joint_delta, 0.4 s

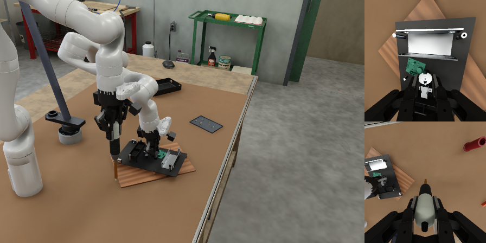R joints 16 5 7 101 -1 74 -16, 400 -276 311, 1 0 -100, -14 -99 0, 31. L joints 83 65 70 83 -47 76 -16, 427 -20 74, 3 25 -97, 8 -97 -25, 27. Camera 830 -972 829, -25 82 -51, 94 33 6

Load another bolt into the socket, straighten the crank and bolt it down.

R500500500499500502500490 L477442471583445435592473
